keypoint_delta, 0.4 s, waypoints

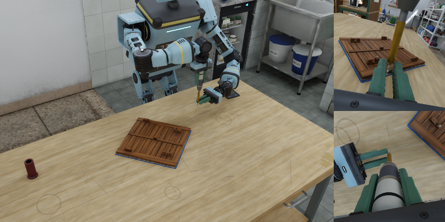R 198 881 1552, 0 100 0, -82 0 -57, 31. L 210 1014 1558, -80 6 -60, -60 0 80, 12. Base. Camera 1143, 1 57 82, 100 -3 0

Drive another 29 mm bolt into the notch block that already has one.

R491499490475500482524500517 L555488561503530501503529501 B500500500
